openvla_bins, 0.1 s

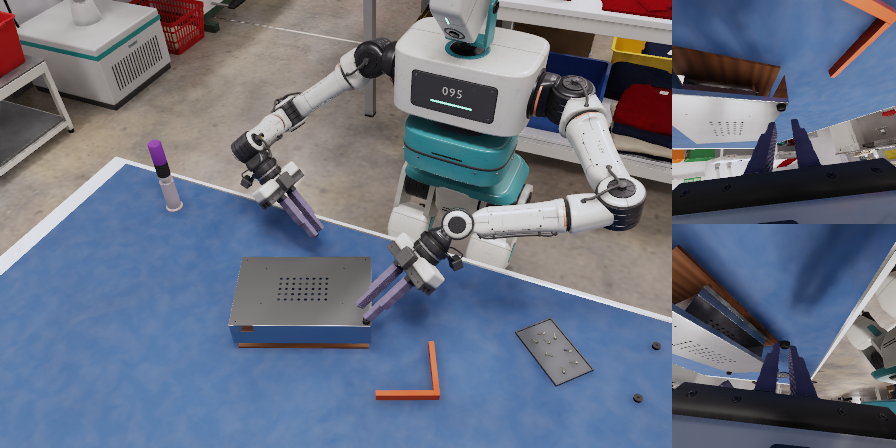R -52 13 1441, 62 76 18, 56 -60 57, 16. L 64 177 1212, -69 69 22, 41 62 -67, 26. Base. Camera 1111, -5 -71 -70

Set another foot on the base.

113 130 119 129 134 134 24 128 128 128 128 128 128 52 128 128 128
